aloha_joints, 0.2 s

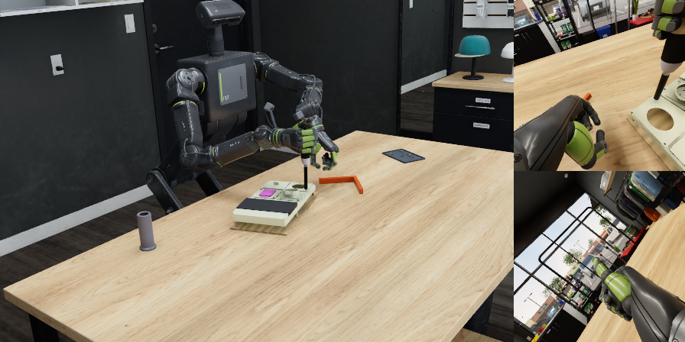R joints 34 25 -20 89 -17 -25 135, 698 -240 238, 80 59 8, 59 -81 9, 0, tips 66 95 80, 22 34 71, 5 29 65, -11 28 64, -28 40 72. L joints 78 -4 -86 56 50 -60 84, 612 -139 64, -3 -36 -93, -99 -14 8, 2, tips 18 -35 106, 18 -59 108, 7 -44 74, -10 -40 66, -21 -39 59. Torso joints 335. Base. Camera 1712 -1724 731, -62 71 -32, 76 64 -6
[1.360, -0.075, -1.502, 0.977, 0.875, -1.046, 1.463, 0.02, 0.018, -0.035, 0.106, 0.018, -0.059, 0.108, 0.007, -0.044, 0.074, -0.010, -0.040, 0.066, -0.021, -0.039, 0.059, 0.587, 0.441, -0.341, 1.553, -0.298, -0.430, 2.357, 0.00, 0.066, 0.095, 0.080, 0.022, 0.034, 0.071, 0.005, 0.029, 0.065, -0.011, 0.028, 0.064, -0.028, 0.040, 0.072, 0.335, 0.000, 0.000, 0.000]

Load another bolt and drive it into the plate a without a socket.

[1.360, -0.076, -1.501, 0.975, 0.876, -1.046, 1.462, 0.02, 0.018, -0.035, 0.106, 0.018, -0.059, 0.108, 0.007, -0.044, 0.074, -0.010, -0.040, 0.066, -0.021, -0.039, 0.059, 0.575, 0.425, -0.326, 1.543, -0.316, -0.414, 2.367, 0.00, 0.064, 0.096, 0.080, 0.022, 0.037, 0.065, 0.005, 0.034, 0.059, -0.011, 0.030, 0.060, -0.028, 0.040, 0.071, 0.335, 0.000, 0.000, 0.000]
